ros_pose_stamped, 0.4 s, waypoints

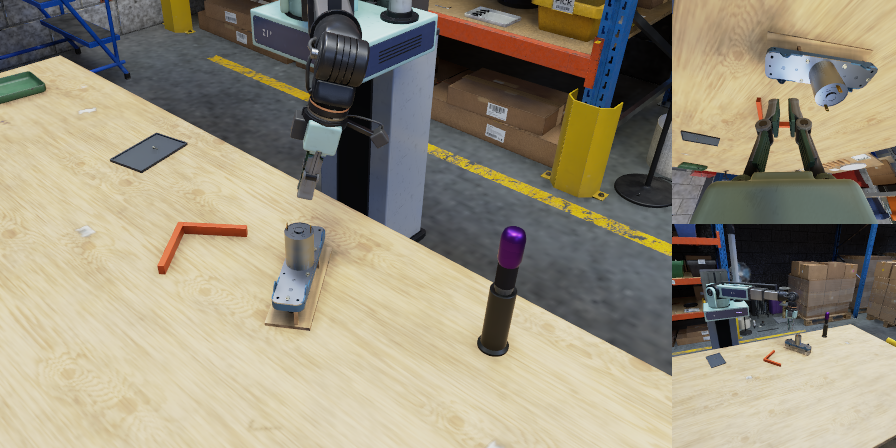R 519 432 153, 18 -17 -97, 71 71 0, 11. Base. Camera 1174 1113 753, -59 -56 -58, -68 73 0
pose: {position: {x: 0.5186, y: 0.4316, z: 0.1535}, orientation: {x: 0.380, y: 0.916, z: -0.046, w: 0.117}}
gripper: {position: 0.0113}
base: {forward: 0.0000, left: 0.0000, turn_left: 0.000}

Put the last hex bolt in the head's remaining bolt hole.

pose: {position: {x: 0.5116, y: 0.3222, z: 0.1833}, orientation: {x: 0.423, y: 0.906, z: -0.004, w: 0.012}}
gripper: {position: 0.0152}
